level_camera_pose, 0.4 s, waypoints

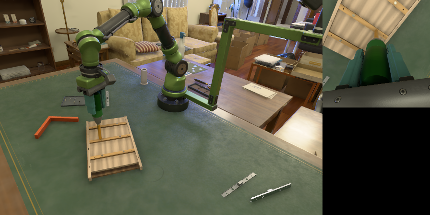R -205 387 601, -1 100 -1, -45 -1 -89, 38. Camera 1331, 3 53 85, 100 -5 0
R449597400499600499455499411038

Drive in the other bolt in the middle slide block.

R449598401500600499455499411000
